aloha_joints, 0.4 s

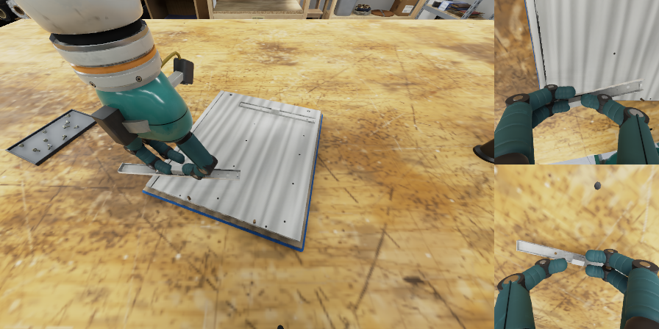R joints 59 98 -117 67 -35 40 6, 220 -722 13, 0 0 -100, -59 81 0, 24, tips 0 -21 130, 12 20 130, -12 19 130. L joints 67 46 -76 121 -114 86 -23, 320 101 54, 0 1 -100, -38 -93 -1, 9, tips 0 14 129, 12 -10 129, -12 -15 131. Torso joints 484. Base. Head 0 55. Camera 180 0 269, 57 0 -82, 0 -100 0
[1.163, 0.795, -1.319, 2.117, -1.984, 1.498, -0.399, 0.07, 0.000, 0.014, 0.129, 0.012, -0.010, 0.129, -0.012, -0.015, 0.131, 1.026, 1.704, -2.042, 1.171, -0.612, 0.701, 0.108, 0.19, 0.000, -0.021, 0.130, 0.012, 0.020, 0.130, -0.012, 0.019, 0.130, 0.484, 0.000, 0.000, 0.000, 0.001, 0.962]

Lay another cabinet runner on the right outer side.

[1.263, 0.555, -1.340, 1.913, -1.948, 1.515, -0.547, 0.00, 0.000, 0.009, 0.127, 0.012, -0.010, 0.129, -0.012, -0.007, 0.126, 1.024, 1.703, -2.040, 1.169, -0.609, 0.702, 0.103, 0.18, 0.000, -0.021, 0.130, 0.012, 0.020, 0.130, -0.012, 0.019, 0.130, 0.484, 0.000, 0.000, 0.000, -0.001, 0.961]
